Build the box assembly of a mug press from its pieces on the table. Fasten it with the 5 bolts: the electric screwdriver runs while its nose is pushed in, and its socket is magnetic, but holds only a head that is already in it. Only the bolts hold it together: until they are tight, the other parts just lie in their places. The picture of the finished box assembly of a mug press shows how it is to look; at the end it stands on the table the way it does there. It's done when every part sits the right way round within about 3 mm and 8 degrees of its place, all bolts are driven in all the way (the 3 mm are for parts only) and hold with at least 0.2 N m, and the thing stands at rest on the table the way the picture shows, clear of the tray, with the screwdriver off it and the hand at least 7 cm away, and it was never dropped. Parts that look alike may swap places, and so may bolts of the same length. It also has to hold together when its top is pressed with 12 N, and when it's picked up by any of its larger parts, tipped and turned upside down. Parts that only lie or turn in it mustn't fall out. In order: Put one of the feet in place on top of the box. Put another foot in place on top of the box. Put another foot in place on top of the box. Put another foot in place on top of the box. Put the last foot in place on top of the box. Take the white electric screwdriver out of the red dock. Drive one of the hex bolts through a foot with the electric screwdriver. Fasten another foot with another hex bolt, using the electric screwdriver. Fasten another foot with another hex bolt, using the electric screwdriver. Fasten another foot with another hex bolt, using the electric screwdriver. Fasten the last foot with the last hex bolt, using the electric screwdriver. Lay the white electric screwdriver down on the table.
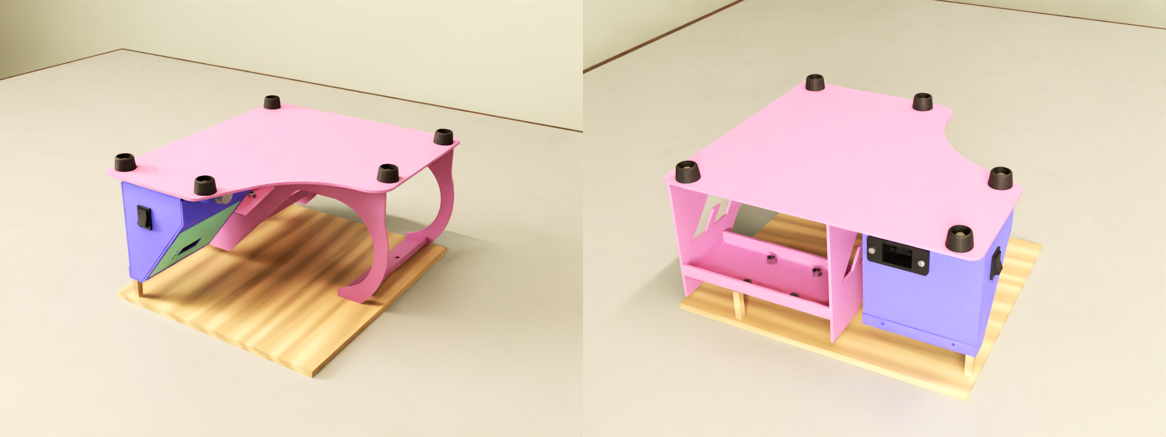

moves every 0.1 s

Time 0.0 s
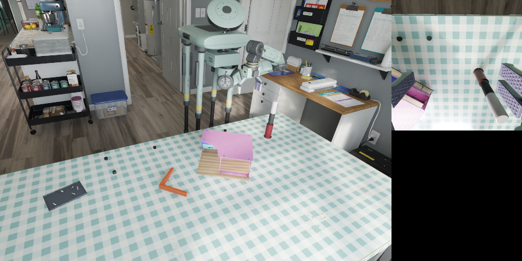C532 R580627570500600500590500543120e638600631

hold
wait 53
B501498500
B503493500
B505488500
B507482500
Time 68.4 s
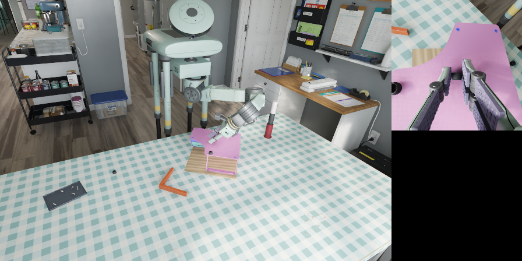C532 R526655489448577536533479592017e584626551

R500500500500500500492
hold
hold
hold
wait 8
R500498500499501497500e498487502
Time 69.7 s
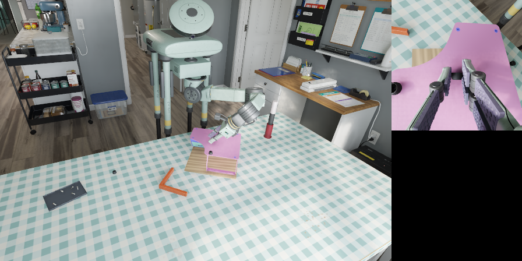C532 R526655489448578536533479592017e584626551

R499495500496501492500e496472505
R497495501492502483500
R496498502488504475500
R496499501486505471500
R496499501486505469500e486462502
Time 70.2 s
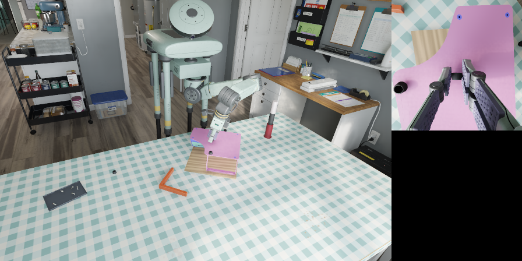C532 R524653489485597520532486594017e580608554

R496500502486505469500e485469497
R496501502487505470500e486479492
R497501502489504474500e488489487
R497501501492503480500
R498504501496501488500
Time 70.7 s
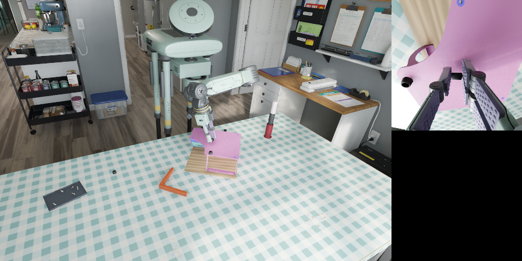C532 R522654490531595498533491594017e573597550

R499507501498501494500
R499506500
hold
hold
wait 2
R500502500500500500514
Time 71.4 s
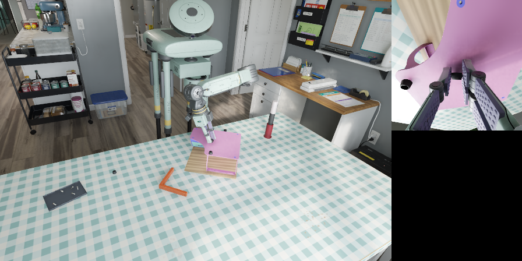C532 R522655490534594496534491594017e571595549

R500502500500500500513
hold
hold
R500501501500499501500
R501499500501499505500
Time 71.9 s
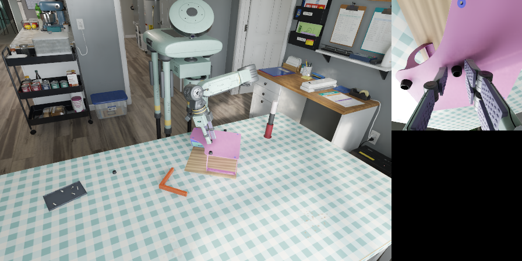C532 R522655490533594497533492594029e571595549

R501497500501500509500
R502497500501500516500
R503499500501499521500
R503500500501499519500
R502500500500499513500
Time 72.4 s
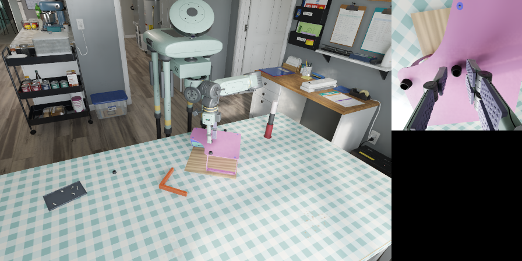C532 R523655490507600500534498594030e580605556

R501500500500499507500
hold
hold
hold
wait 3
R500503500
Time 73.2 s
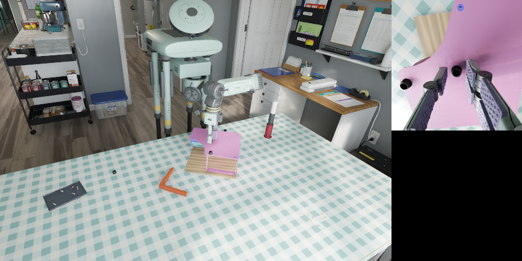C532 R523655490501600500533500594030e582608557

R500506500500500500481
R500505500
hold
hold
hold
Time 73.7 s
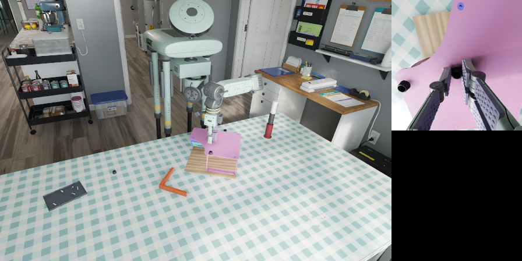C532 R523656490501600500533500594017e582608557

hold
R500500500500500500493
hold
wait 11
R501496499
R501489499
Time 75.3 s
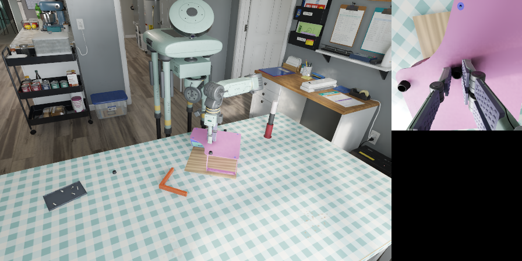C532 R523656490501600500533500594016e582608557

R494486502500503500500
R484488505500506500500
R474490508500509500500
R466491510500512500500
R466493511500512500500
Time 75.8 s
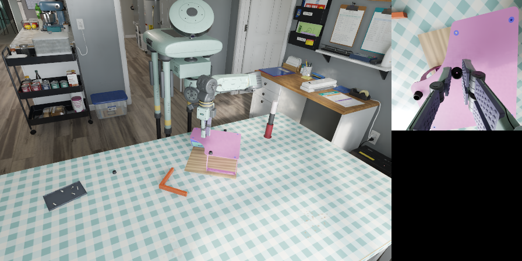C532 R514649494501600499545500589016e579605554

R470495511501511500500
R478497509501508501500
R485498506500505501500
R492499504
R497499501500501500500
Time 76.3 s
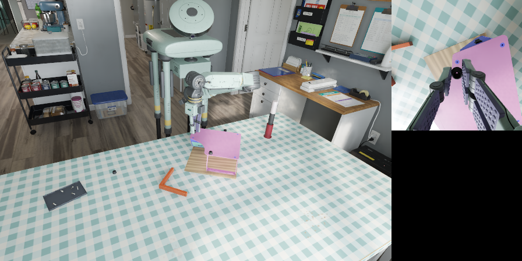C532 R503648498501600500556500583016e576603549

hold
hold
hold
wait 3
R499505501
R498512503
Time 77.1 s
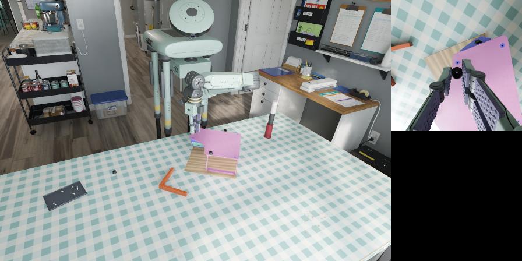C532 R503648498501600500557500582016e576604549

R498515503
R498515502
R498512501
R499510501500500500514
R499506501500500500512
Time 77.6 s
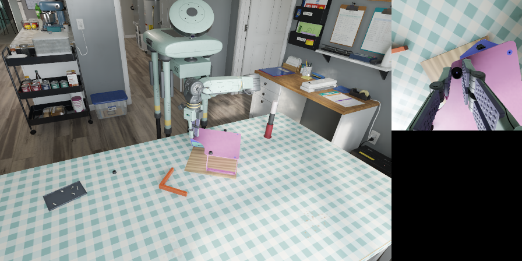C532 R502655499501600500557500582017e577606548

hold
R500500500
hold
hold
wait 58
R500496500
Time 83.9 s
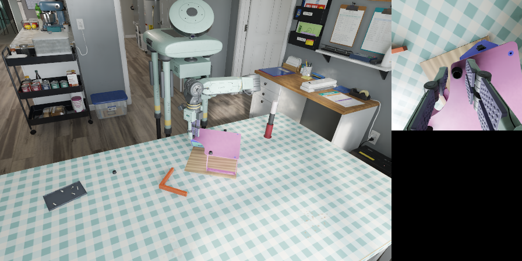C532 R502656500501600500556500583028e577607548

R499491500
R492490501
R482494503
R473500505
R467506506
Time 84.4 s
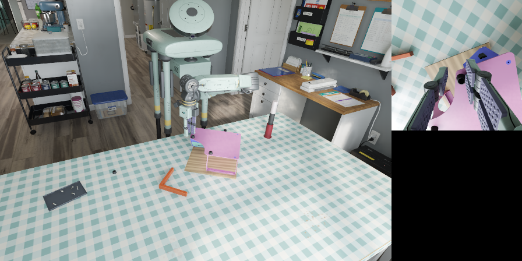C532 R497653501501600500556500583028e573603545

R466509507e484501478
R470509506e486512476
R479506504
R485502502
R492500501e496502493
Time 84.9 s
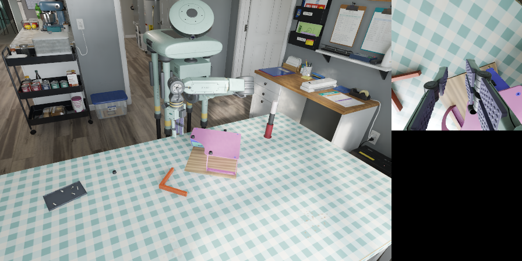C532 R481656504501600500556500583028e565605535

hold
hold
hold
hold
hold
B499497502
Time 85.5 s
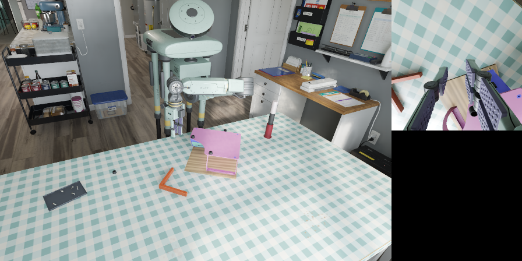C532 R480656504501600500556500583028e565606534

B498493505
B497489508
B495485510
B494481513
B493477516
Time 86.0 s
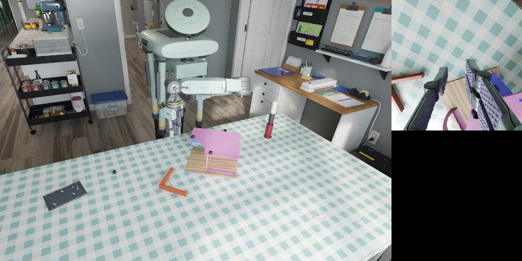C532 R478656503501600500553500585028e562606536

B492475518
B491472520
B491469522
B490465524
B489462526
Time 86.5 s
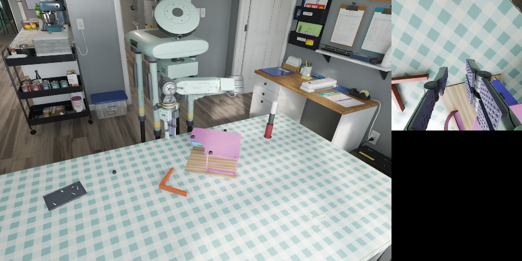C532 R472656500501600500546500589028e553606540

B488461527
B488459529
B488457530
B488456531
B487456531
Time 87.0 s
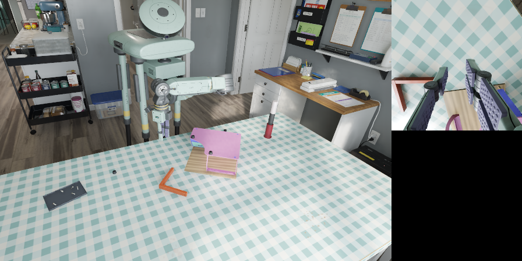C532 R464656496501600500536500593028e541606544

B487455532
R499500500 B487456531
B487455531
B487456531
B488458529
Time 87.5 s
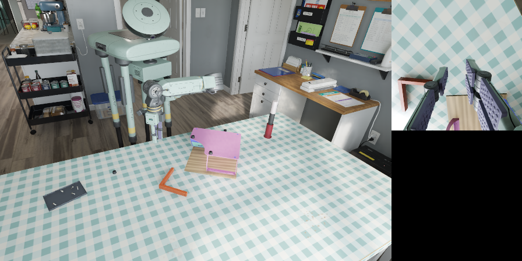C532 R457656490501600500525500597028e528606547

B488459529
B488460528
B489462526
B490465524
B491468522
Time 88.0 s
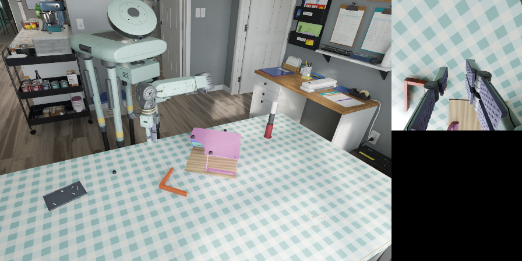C532 R452656485501600500515500599028e516606548

B491471521
B492475518
B493478516
B494481513
B495485511
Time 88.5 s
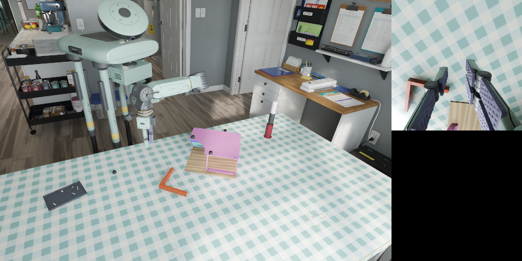C532 R448656481501600500509500600028e508606548

B497489508
B498493505
hold
hold
hold
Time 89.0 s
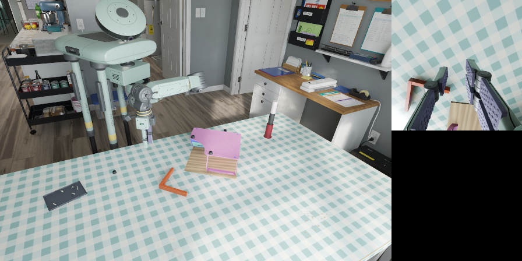C532 R448656481501600500508500600028e506606548

hold
hold
hold
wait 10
R500496500
R500491500
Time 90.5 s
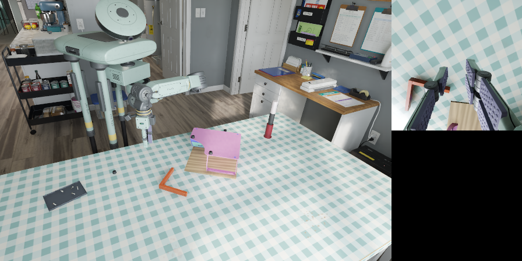C532 R448655481501600500508500600028e506606549

R496492498
R488498496
R479510493
R472521490
R467526488e494515463
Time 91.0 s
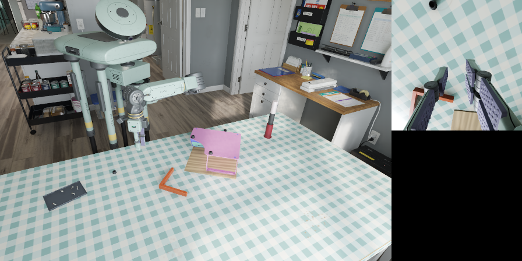C532 R438660477501600500508500600028e503604541

R463528486e492521457
R463528484
R463529483
R467528484
R472525487
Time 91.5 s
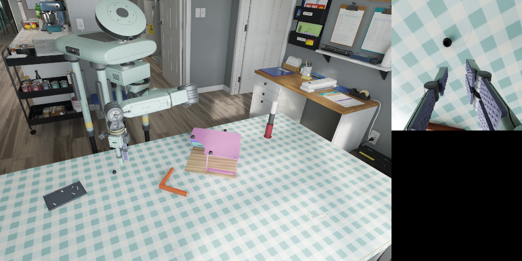C532 R418675470501600501508499600028e495611519

R476521490
R481516492
R485512494
R490507496
R494504499
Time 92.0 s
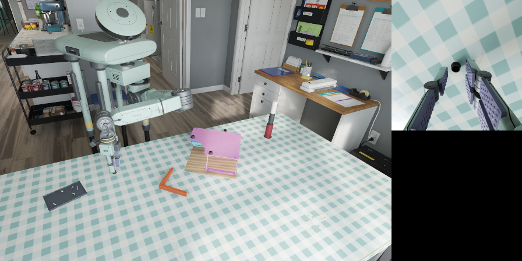C532 R410682467501600500508500600028e489614510

hold
hold
hold
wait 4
R501502500
R501507499
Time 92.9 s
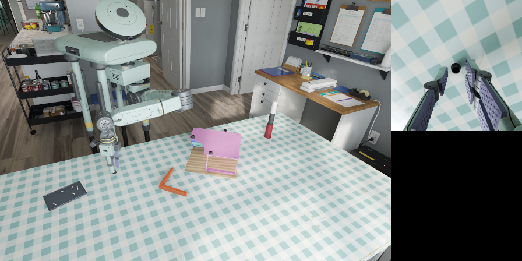C532 R410683467501600500508500600028e489614510

R501512499
R500511499
R500507500
R500503500
hold
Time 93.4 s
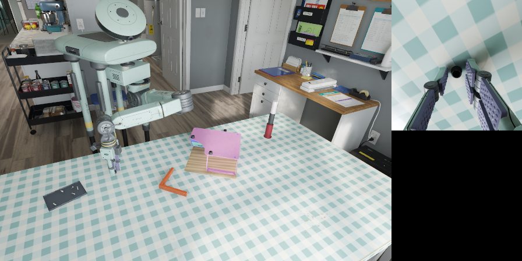C532 R410687467501600500508500600028e489616509

R500500500500500500483
hold
hold
hold
hold
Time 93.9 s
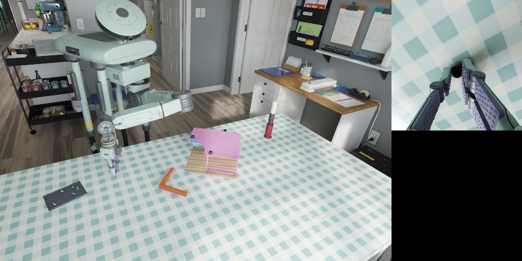C532 R410687467501600500508500600016e489616509

R500500500500500500493
R500500500500500500504
hold
hold
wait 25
R500496500
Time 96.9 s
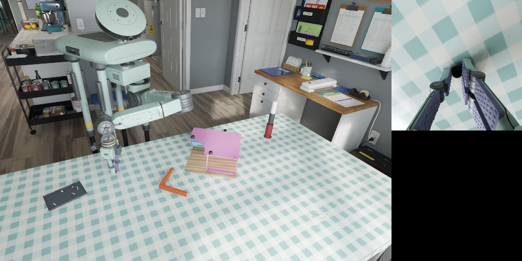C532 R410687467501600500508500600016e489616509

R500490500
R505485502500498500500
R511483505500495500500
R522482511500492500500
R531482517500488500500
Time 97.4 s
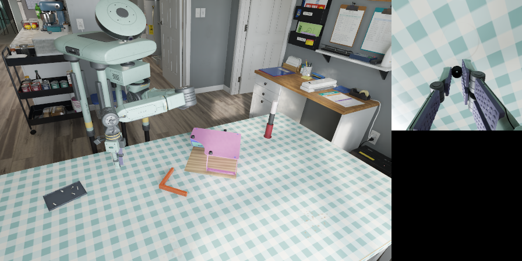C532 R417678470500600499499501600016e492612515

R536481521500485500500
R537480524501484500500
R537480525501485500500
R540480525501484500500
R540479524501484500500
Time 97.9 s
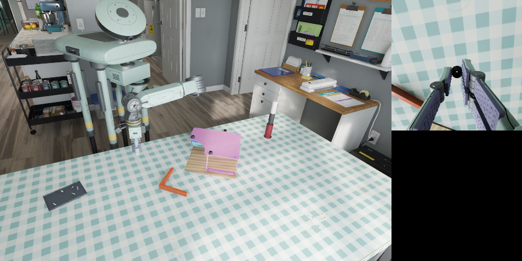C532 R438667482500600499469501595016e504607540

R538479523501484499500
R538478524501484499500
R540477524501484500500
R541477525501484500500e502501548
R541477526501484500500
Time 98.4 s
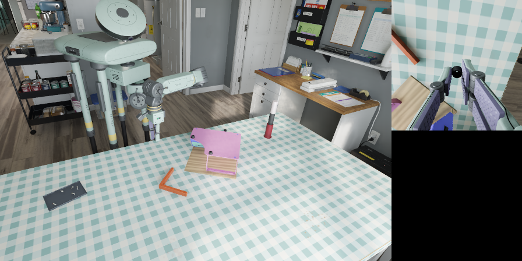C532 R460655494500600500443500582016e509606567

R542479526500484499500
R542481526500484499500
R542487526501484500500
R542494526501483500500
R541498525501484500500
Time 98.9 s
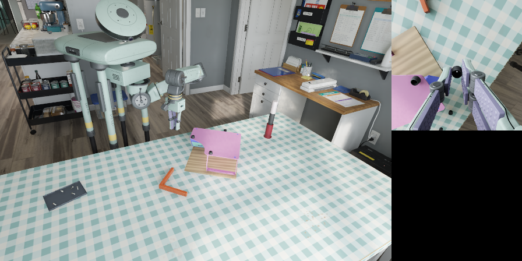C532 R480648506500600500423500563016e507607590

R542497526501484499500
R540498524500485499500
R536500521500486499500
R531501518501488500500
R526501515501491500500
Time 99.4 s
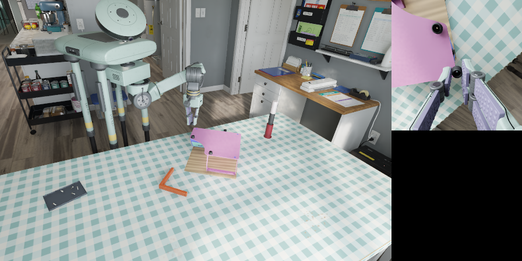C532 R501648518500600500408500540016e503610605

R518501510500494499500
R512500506500495499500
R506500503
hold
hold
hold
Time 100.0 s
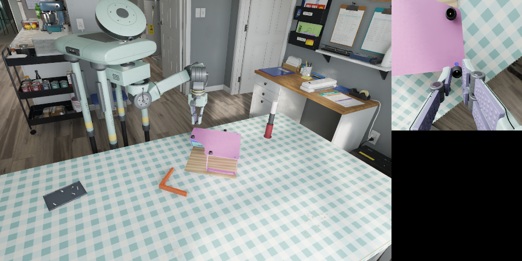C532 R507648521500600501406500533016e501611607

R500500500
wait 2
R500506500
R500513501
R500517501
R500515500
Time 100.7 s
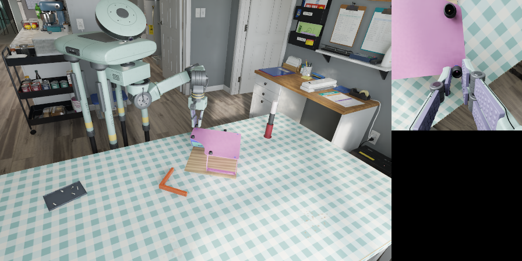C532 R507653521500600501406500533016e502613608

R499512500
R499509500500500500514
R500505500500500500512
hold
hold
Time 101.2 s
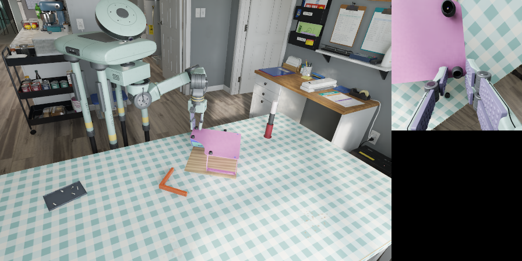C532 R507656521500600501406500533028e502615609

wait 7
R500500500500500500483
hold
hold
hold
hold
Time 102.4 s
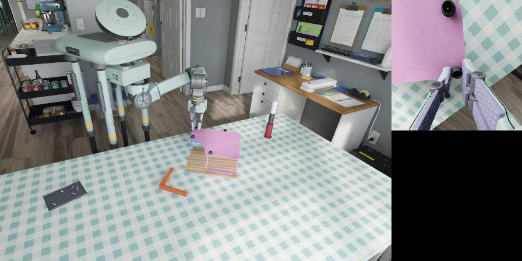C532 R507656521500600501406500533016e502615609

R500500500500500500493
hold
R501500500
R502500500500500500514
R502500501500500500512
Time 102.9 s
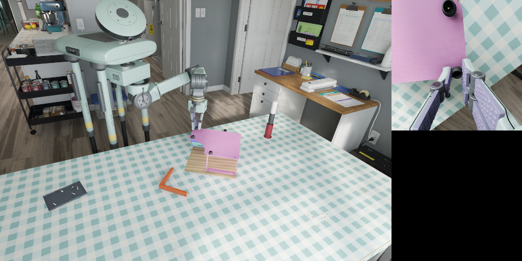C532 R507656521500600501406500533017e502615609

hold
R500500500
hold
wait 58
R500499500
R500495500
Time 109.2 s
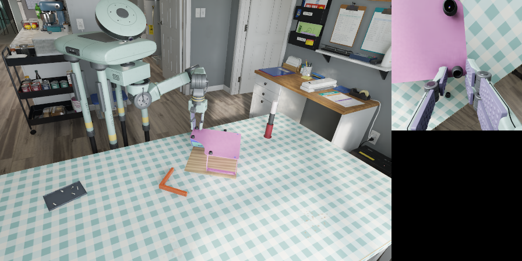C532 R507656521500600501406500533028e502615609

R500490501499500500500
R503488506497499502500e492491510
R508490513494499504500e485492520
R513496524490498507500
R517504532486497510500
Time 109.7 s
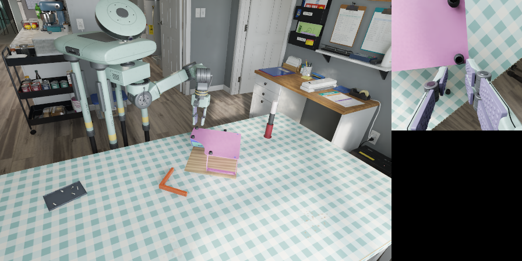C532 R510652527494600492405497532028e497615617

R520517533483496512500
R521529530481496514500
R519535528481497514500
R516536529482497513500
R514534527483497513500
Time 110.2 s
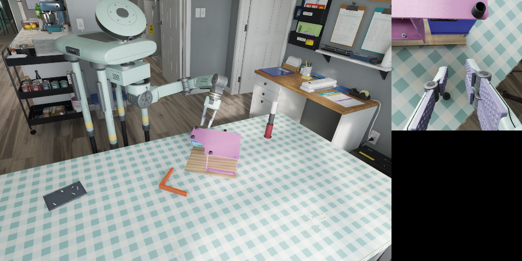C532 R521666543471587459406482529028e487645634

R514532524485498512500
R513529519488499510500
R509522514491499507500
R506516511494499505500
R504510508496499503500
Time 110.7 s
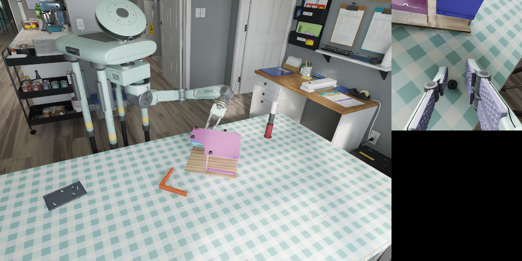C532 R527679552458570442409472532028e481663636

R502505503
R500502501
R500500500500500500500
R500500500
hold
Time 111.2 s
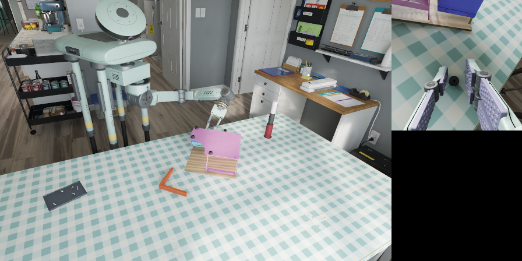C532 R528681553457568440410471532028e480664636

hold
hold
R500503500
R500508501
R500510501
R500510500
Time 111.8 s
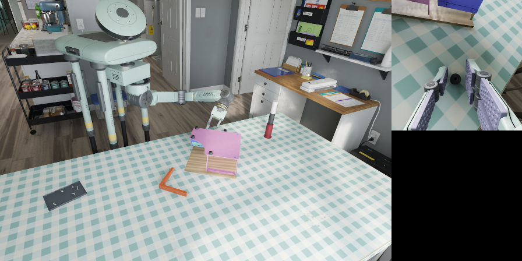C532 R528684554457568440410471532028e480666636

R500507500
hold
hold
R500500500500500500483
hold
